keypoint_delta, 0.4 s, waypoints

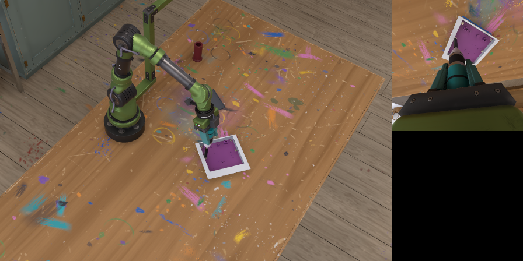R 141 1473 1038, 20 97 -14, 59 0 81, 40. Camera 1657, 5 81 59, 100 -6 0

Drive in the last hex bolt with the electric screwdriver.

R487482527519499512492499507
